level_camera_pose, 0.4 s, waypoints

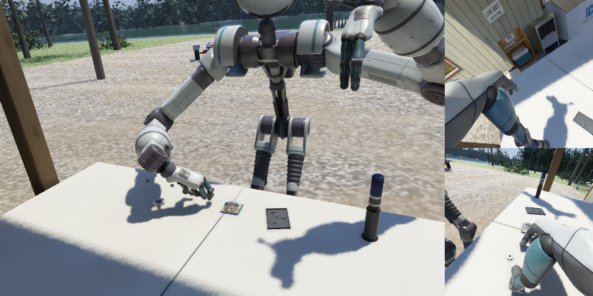R -140 653 1056, 16 93 33, 90 -1 -43, 35, tips 23 21 139, 22 99 148, 9 54 93. L 318 167 797, 0 100 0, 43 0 90, 119, tips 21 14 152, 30 -130 154, 6 -130 154. Base. Camera 675, -3 39 92, 100 8 0
R465663514516593533590499457035t500500500i500500500m500500500 L580542449500600500543500590119t500500500i500500500m500500500 B500500500

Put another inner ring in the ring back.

R465664515516593533590500457016t500512494i503484487
